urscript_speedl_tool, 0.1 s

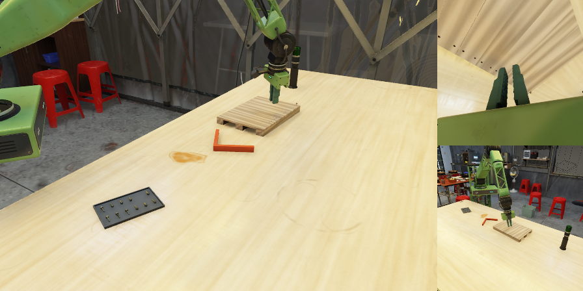R 215 437 1223, 2 98 17, -35 -16 92, 12. Base. Camera 506, 0 45 89, 100 0 0

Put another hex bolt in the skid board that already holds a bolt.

speedl(in_tool([0.222, -0.078, -0.013, -0.20, 0.50, 0.47]), a=5)
rq_move(226)
set_base([0.000, 0.000, 0.00])
